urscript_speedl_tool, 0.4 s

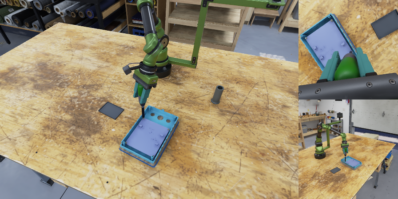R -47 539 539, -26 94 -21, -63 0 78, 37. Camera 1481, -1 72 70, 100 2 0

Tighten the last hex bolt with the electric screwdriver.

speedl(in_tool([-0.010, 0.000, 0.019, 0.00, 0.00, 0.00]), a=5)
rq_move(180)
